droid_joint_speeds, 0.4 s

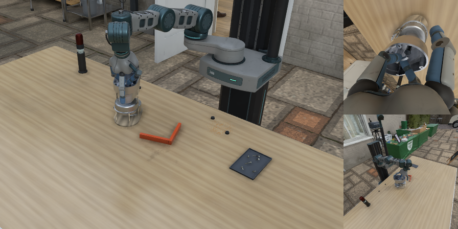R joints 73 -70 68 24 -39 111 94, 554 -189 176, -32 -21 -92, 53 -85 0, 0, tips 0 -8 157, 97 0 155, 0 9 157, -97 0 155. Torso joints 575. Base. Camera 1530 742 888, -68 -49 -54, -60 80 3

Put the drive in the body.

[0.01, -0.01, 0.05, -0.03, -0.04, -0.02, 0.03, 1.00, 0.000, 0.000, 0.000, 0.000, 0.000, 0.000, 0.000, 0.000, 0.000, 0.000, 0.000, 0.000, 0.000, 0.000, 0.000, 0.000]
